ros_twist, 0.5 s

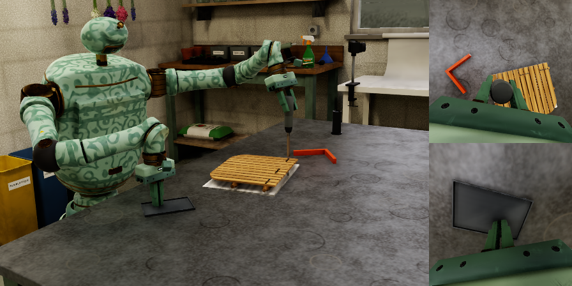R 560 -116 778, 0 0 -100, -3 -100 0, 6. L 653 413 981, 42 -3 -91, -7 -100 0, 34. Base. Camera 1631 -921 1314, -69 68 -26, 71 71 -4

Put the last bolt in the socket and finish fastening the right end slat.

right_twist: {linear: {x: -0.001, y: 0.000, z: -0.005}, angular: {x: 0.00, y: 0.00, z: 0.00}}
right_gripper: {position: 0.010}
left_twist: {linear: {x: 0.000, y: 0.000, z: 0.000}, angular: {x: 0.00, y: 0.00, z: 0.00}}
left_gripper: {position: 0.024}
cmd_vel: {linear: {x: 0.000, y: 0.000}, angular: {z: 0.000}}
